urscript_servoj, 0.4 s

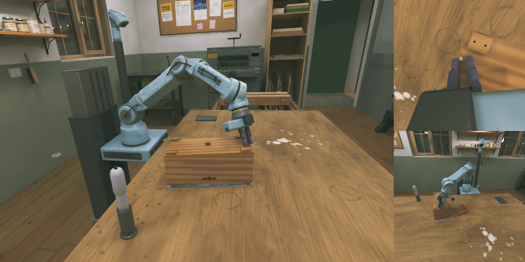R joints 5 51 -41 68 15 52 -6, 689 -334 151, 30 -36 -88, -77 -64 0, 12. Torso joints 405. Base. Camera 661 -1092 479, -20 91 -35, 98 19 -5
servoj([0.0901, 0.8918, -0.7153, 1.1804, 0.2614, 0.9038, -0.1083])
rq_move(213)
set_torso([0.405])
set_base([0.000, 0.000, 0.0000])

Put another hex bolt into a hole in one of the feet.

servoj([0.0875, 0.8838, -0.7140, 1.1784, 0.2545, 0.9122, -0.1146])
rq_move(216)
